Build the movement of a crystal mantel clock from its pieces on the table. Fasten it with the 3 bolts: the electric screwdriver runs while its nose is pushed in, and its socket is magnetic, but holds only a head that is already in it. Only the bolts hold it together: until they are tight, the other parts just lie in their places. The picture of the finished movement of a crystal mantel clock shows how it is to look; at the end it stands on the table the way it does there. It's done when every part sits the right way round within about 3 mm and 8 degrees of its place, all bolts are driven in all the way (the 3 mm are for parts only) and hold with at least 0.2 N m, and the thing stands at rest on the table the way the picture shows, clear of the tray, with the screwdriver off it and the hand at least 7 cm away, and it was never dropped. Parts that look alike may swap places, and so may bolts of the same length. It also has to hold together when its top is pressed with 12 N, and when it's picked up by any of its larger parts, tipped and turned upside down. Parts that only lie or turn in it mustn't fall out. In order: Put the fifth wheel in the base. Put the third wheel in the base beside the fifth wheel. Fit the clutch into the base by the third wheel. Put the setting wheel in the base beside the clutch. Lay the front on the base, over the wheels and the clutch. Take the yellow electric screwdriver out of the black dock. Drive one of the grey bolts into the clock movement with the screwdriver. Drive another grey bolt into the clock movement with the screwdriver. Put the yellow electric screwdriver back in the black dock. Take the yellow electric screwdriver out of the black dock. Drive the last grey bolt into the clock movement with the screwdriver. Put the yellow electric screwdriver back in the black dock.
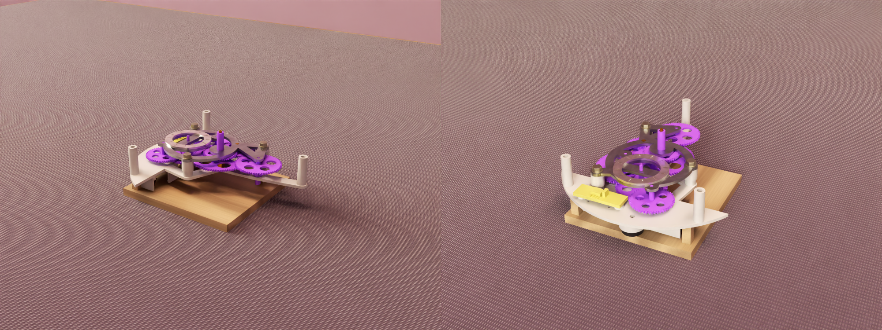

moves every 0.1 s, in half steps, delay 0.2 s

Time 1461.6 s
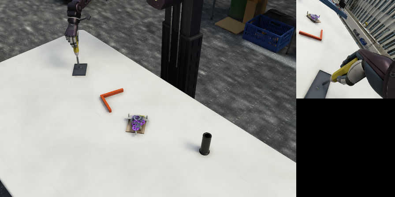C542 R403751639500600490483490402022t513514604i520547605m506549605r492536547l482535543e433700725

R503500499
R503498499
hold
hold
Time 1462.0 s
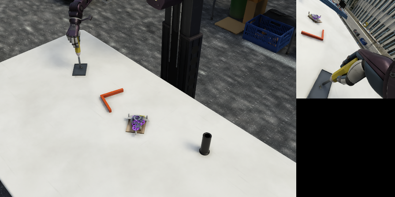C542 R404752640500600490483491402022t513514604i520547605m506549605r492536547l482535543e433700726

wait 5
R503500499
R503504499
R506508501
R510506506
R513502510
R514498511e502490515
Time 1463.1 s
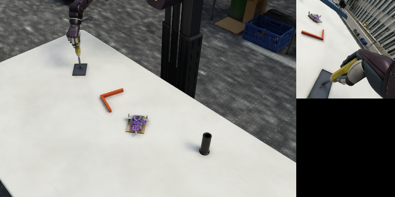C542 R404753640500600490483490402022t513514604i520547605m506549605r492536547l482535543e434701726

R511496512
R510496514
R508498514
R505498515
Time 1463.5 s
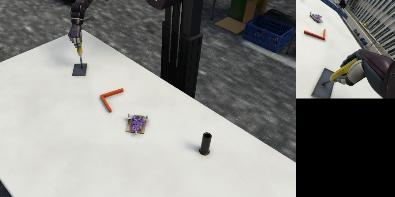C542 R407754642500600490483490402022t513514604i520547605m506549605r492536547l482535543e434699729

R502498515
R499498516
R498496515
R494496513
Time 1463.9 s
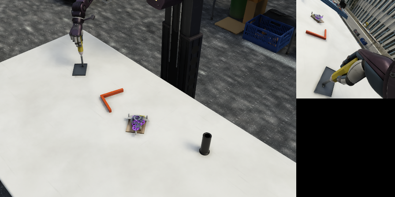C542 R407754645500600490483491402022t513514604i520547605m506549605r492536547l482535543e435698731

R491496511
R489498510
R489496507
R490498505500500500500
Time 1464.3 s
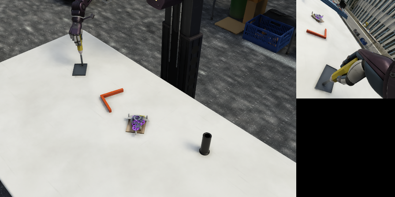C542 R406754648500600490483490402022t513514604i520547605m506549605r492536547l482535543e435697733

R493498503
hold
hold
hold
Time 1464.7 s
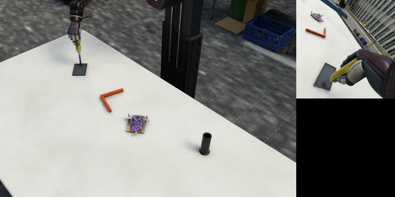C542 R403754649500600490483490402022t513514604i520547605m506549605r492536547l482535543e435697733

hold
hold
hold
hold
